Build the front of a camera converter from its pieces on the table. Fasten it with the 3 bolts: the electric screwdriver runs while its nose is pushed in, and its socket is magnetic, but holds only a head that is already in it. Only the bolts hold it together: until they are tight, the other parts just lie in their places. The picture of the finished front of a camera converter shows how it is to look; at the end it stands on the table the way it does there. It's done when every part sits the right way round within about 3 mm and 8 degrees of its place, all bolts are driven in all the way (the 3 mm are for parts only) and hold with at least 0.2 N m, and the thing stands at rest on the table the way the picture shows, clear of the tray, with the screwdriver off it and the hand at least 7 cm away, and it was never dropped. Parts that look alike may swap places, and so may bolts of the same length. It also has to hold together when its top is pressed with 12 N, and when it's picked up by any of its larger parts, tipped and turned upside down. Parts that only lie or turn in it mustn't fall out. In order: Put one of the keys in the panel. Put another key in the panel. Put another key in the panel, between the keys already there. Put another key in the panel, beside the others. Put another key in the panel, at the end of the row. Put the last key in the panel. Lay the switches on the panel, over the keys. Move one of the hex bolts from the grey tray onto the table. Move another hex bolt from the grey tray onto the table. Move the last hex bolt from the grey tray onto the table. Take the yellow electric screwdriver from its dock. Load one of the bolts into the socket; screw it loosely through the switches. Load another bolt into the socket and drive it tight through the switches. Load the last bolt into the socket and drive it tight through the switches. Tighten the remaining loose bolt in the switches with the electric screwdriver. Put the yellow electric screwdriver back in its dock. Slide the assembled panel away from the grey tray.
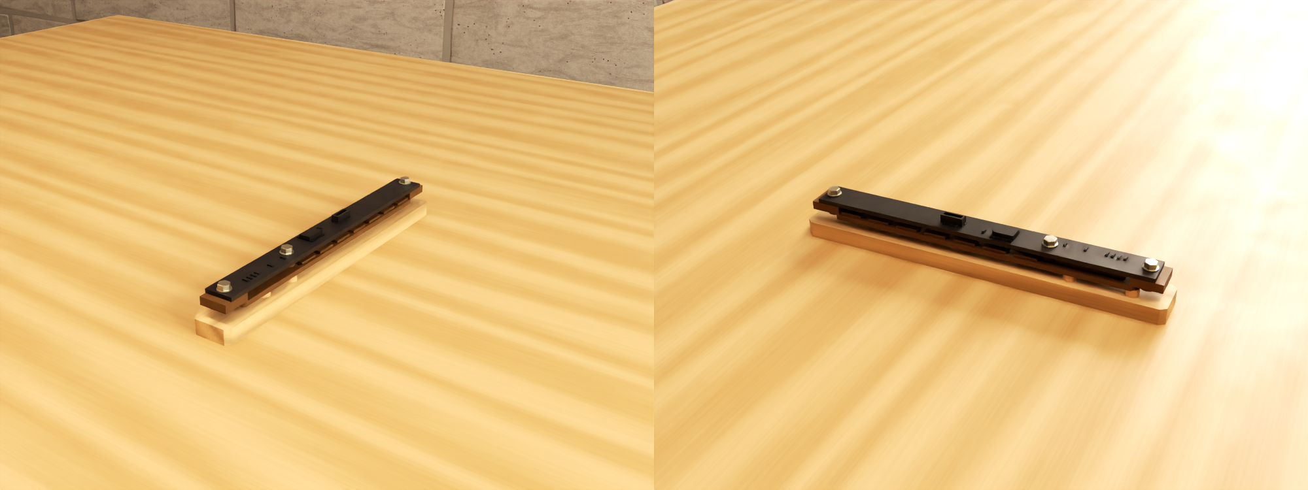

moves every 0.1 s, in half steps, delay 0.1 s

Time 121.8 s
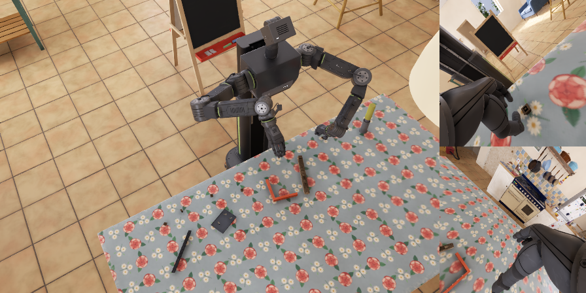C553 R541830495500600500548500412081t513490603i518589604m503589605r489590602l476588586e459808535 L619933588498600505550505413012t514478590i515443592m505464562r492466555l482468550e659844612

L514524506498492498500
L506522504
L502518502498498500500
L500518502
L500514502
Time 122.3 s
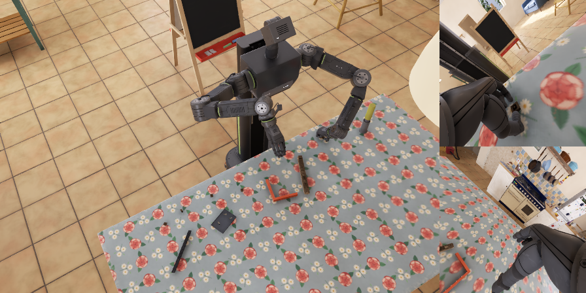C553 R541830495500600500548500412081t513490603i518589604m503589605r489590602l476588586e459808535 L621938589499600503553504416012t514478590i515443592m505464562r492466555l482468550e659847614

hold
hold
hold
hold
Lt500501501
Li499501500
hold
hold
L500502502
L500504502
Li500500501
hold
Lt500501502
hold
hold
Lt499502502
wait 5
Li499499501
hold
Lt499503502
Li499499500
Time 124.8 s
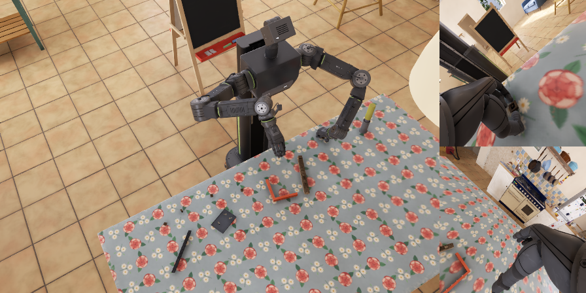C553 R541830495500600500548500412081t513490603i518589604m503589605r489590602l476588586e459808535 L621939589499600503553503416012t514477590i514443591m505464562r492466555l482468550e659848614

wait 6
Lt500497501i500504501
Lt500496500i500505500
L500504502
Li500505500
Lt500498500i500505500
hold
Lt500502500i500501500
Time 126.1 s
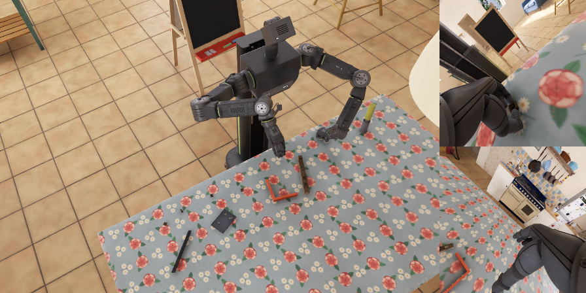C553 R541830495500600500548500412081t513490603i518589604m503589605r489590602l476588586e459808535 L621939589499600503553503416005t514474590i515449591m505464562r492466555l482468550e659848614

Lt500499499i500502499m500500499r500500499
Lt501496498i501503498m500500497r500500497l500500498
Lt501496499l501500498
Lt501496499i501504499m500500497
Lm500500497r500500498l501499498
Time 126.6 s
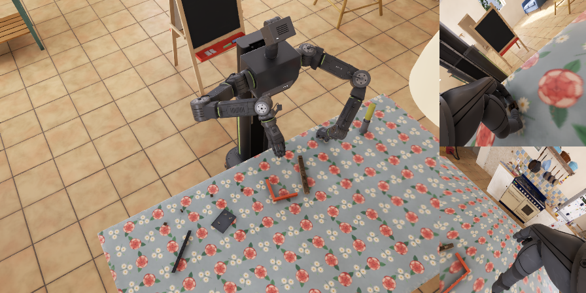C553 R541830495500600500548500412081t513490603i518589604m503589605r489590602l476588586e459808535 L621940589499600503553503416004t514474589i516450590m505463560r492466553l482468548e659848614

Lr500500498
Lm500500497r500500498l500500498
Lr500500498l500500498
Lm500500497r500500498
L502492502r500500498l500500498
L502474502m500500498r500499498l500499499
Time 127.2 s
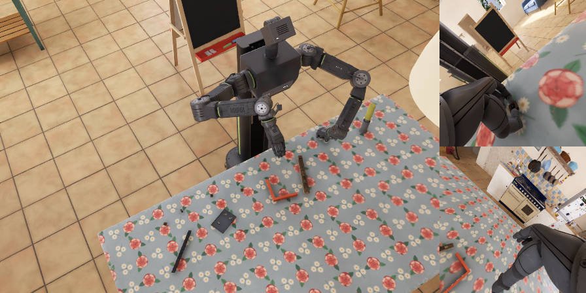C553 R541830495500600500548500412081t513490603i518589604m503589605r489590602l476588586e459808535 L621940589499600503553503416004t515474589i516450591m506463555r492466550l482467545e659848614

L500448500t500495499i500505498m500499498l500499499e510468506
L496424496
L492424490500494500500t501495499r500499499l500499499
L489442484500480500500
L487462480500468502500
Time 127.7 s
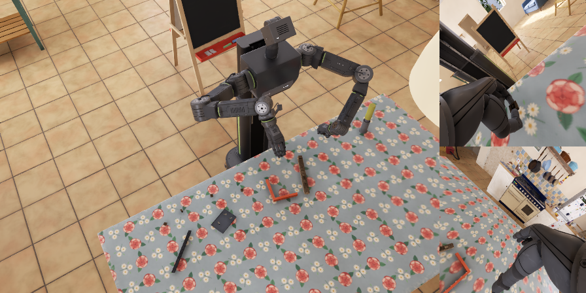C553 R541830495500600500548500412081t513490603i518589604m503589605r489590602l476588586e459808535 L621928588499600503554503416005t514473590i515450591m506462553r492465548l482466543e661841616

L485476477500462502500r499499499e504492506
L483482475500460500500
L481486471500460500500t500495498
L481488469500460500500
L481490469500460502500
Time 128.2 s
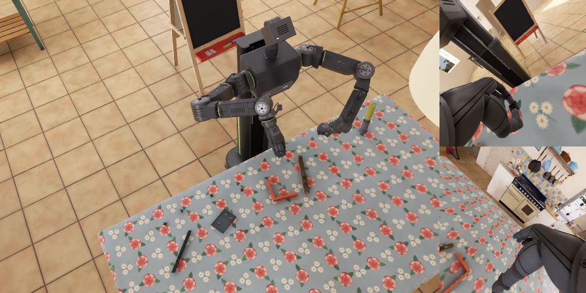C553 R541830495500600500548500412081t513490603i518589604m503589605r489590602l476588586e459808535 L617922582498600502575503434005t515473590i515450591m506462553r491464547l482465543e662839618

L481490469500460502500
L481488469500460502500
L481488469500460500500e500494500
L481490469498460500500
L479490469498460500500
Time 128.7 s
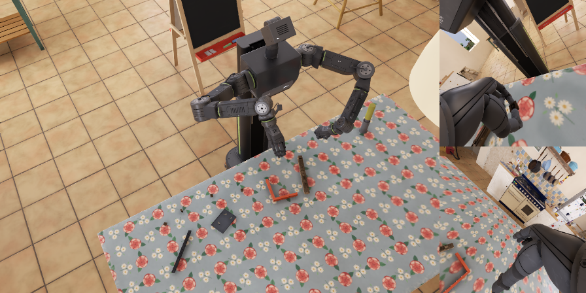C553 R541830495500600500548500412081t513490603i518589604m503589605r489590602l476588586e459808535 L613920575497600502592504460005t515473590i515450591m506462553r491464547l482465543e663840618

L481490471498460500500
L481490469498460500500
L481494469498460502500e500494496
L479496471500460502500
L479496471500460502500
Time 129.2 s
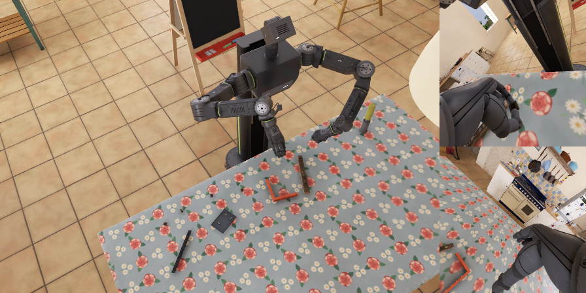C553 R541830495500600500548500412081t513490603i518589604m503589605r489590602l476588586e459808535 L609918567497600501599503490004t515473590i515451591m506462553r491464547l482465543e663838618

L481496471500460500500
L483498471498460500500
L483500471498460500500
L481500471498460500500
L481502469498460500500
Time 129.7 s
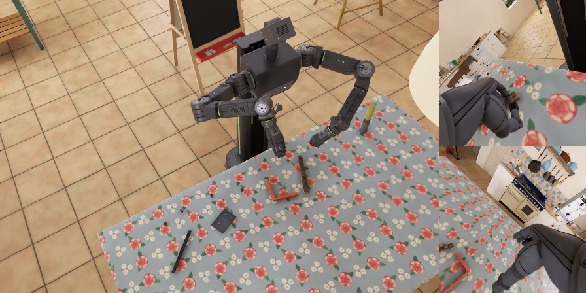C553 R541830495500600500548500412081t513490603i518589604m503589605r489590602l476588586e459808535 L604918561497600500598503521004t515473590i515451591m506462553r491464547l482465543e662837617

L479502471498460500500
L481504473500460500500
L481504471500460500500
L483506473500464500500
L483506477498470502500e460448441
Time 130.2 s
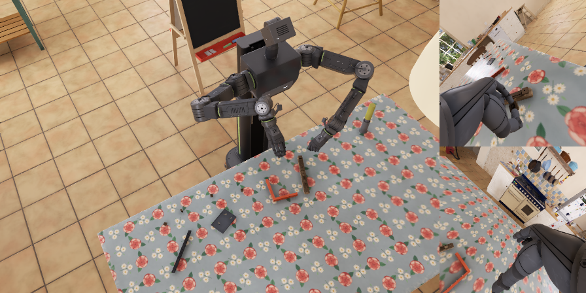C553 R541830495500600500548500412081t513490603i518589604m503589605r489590602l476588586e459808535 L600919554497600499587503550004t515473590i515451591m506462553r491464547l482465543e659831610

L478506487502476504500e487500478
L484506485500474500500e515562523
Re500496498 L491508478498466498500
L495512470496458496500e517604539
L489512468496456498500
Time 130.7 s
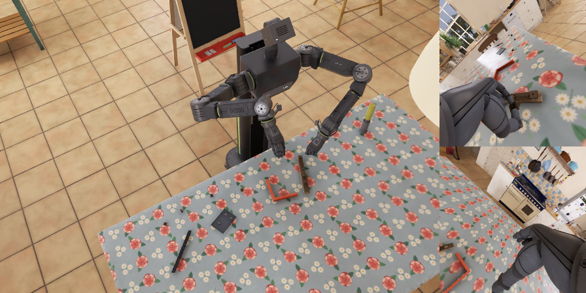C553 R541830495500600500548500413081t513490603i518589604m503589605r489590602l476588586e459808535 L596921549497600499574503567004t515473590i515451591m506462553r491464547l482465543e657834607

L485516467498458500500
L483514467498458500500
L483516469498458500500
L483516469498458500500
L483516471498458500500
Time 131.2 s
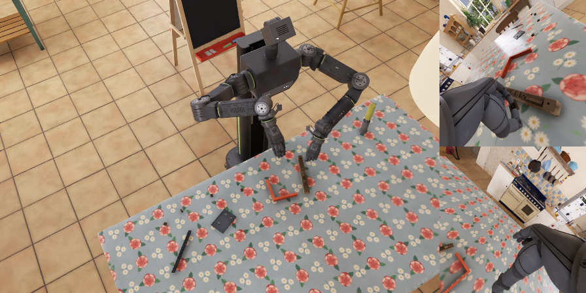C553 R541830495500600500548500412081t513490603i518589604m503589605r489590602l476588586e459808535 L593924541498600497549503587004t514473590i515451591m506462553r491464547l482465543e656852610

L481514471498460500500
L481516471498460500500
L481516471498460500500
L481516473500460500500
L483514473500462498500
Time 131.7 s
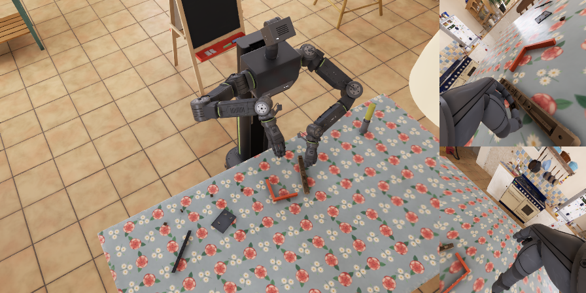C553 R541830495500600500548500412081t513490603i518589604m503589605r489590602l476588586e459808535 L589928534499600496520504598004t515473590i515451591m506462553r491464547l482465543e649864607

L485512477500466498500
L489508484498476498500e469516481
L492504490498484500500
L496502496500490500500
L498502498500494500500
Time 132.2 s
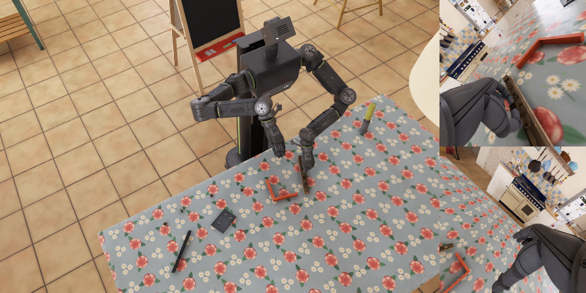C553 R541830495500600500548500413081t513490603i518589604m503589605r489590602l476588586e459807535 L586930529500600496497504600004t515473590i515451591m506462553r491464547l482465543e642869602

hold
hold
hold
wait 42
L502500502
L502508502
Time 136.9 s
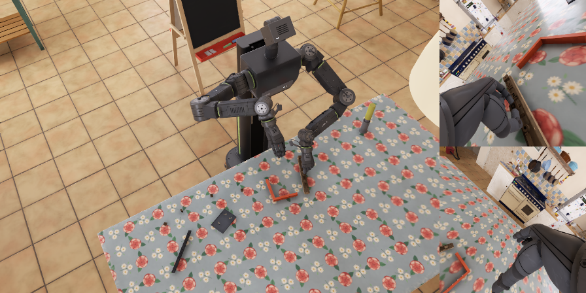C553 R541830495500600500548500412081t513490603i518589604m503589605r489590602l476588586e459807535 L586931529500600496494504600004t515473590i515451591m506462553r491464547l482465543e641870602

L504514500
L502518502
L502518502498498500500
hold
hold
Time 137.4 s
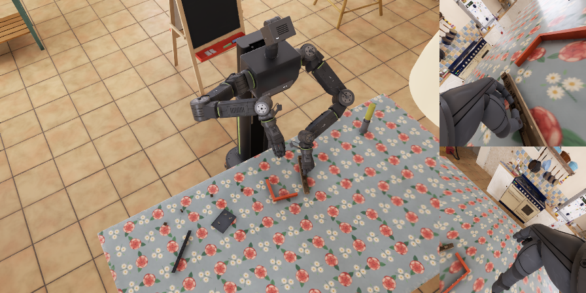C553 R541830495500600500548500412081t513490603i518589604m503589605r489590602l476588586e459807535 L586934528501600496494504600004t514473590i515451591m506462553r491464547l482465543e640871602

L502502502500500500500i501505498
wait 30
L500500502
L500498502
L500498504
hold
